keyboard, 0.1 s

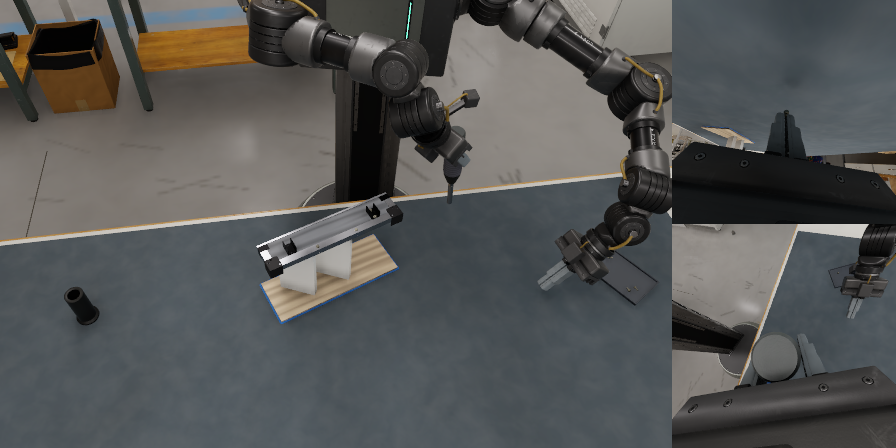R 239 773 787, 50 79 35, 60 -2 -80, 37. L 469 1045 660, -61 76 -21, 26 -6 -96, 2. Base. Camera 1099, 0 78 62, 100 -1 0

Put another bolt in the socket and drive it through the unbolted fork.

R> d4 f5 w4 k1 j1 x10 L> a8 w2 k6 e5 x2
